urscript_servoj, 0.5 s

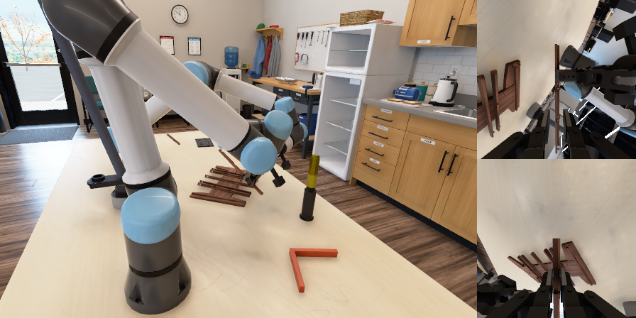R joints -7 -10 141 129 56 58, 406 -194 121, 4 55 -83, -91 -33 -26, 9. L joints 27 52 57 40 45 136, 442 -117 146, -91 -33 -26, -4 -55 84, 20. Camera 39 -926 521, 36 85 -37, 92 -38 3
servoj([-0.1276, -0.1770, 2.4603, 2.2499, 0.9810, 1.0177]) # right
rq_move(227) # right
servoj([0.4714, 0.9037, 0.9897, 0.6996, 0.7826, 2.3693]) # left
rq_move(195) # left

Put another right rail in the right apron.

servoj([-0.1281, -0.1768, 2.4599, 2.2487, 0.9809, 1.0163]) # right
rq_move(255) # right
servoj([0.4895, 0.8830, 1.0469, 0.7310, 0.7642, 2.3733]) # left
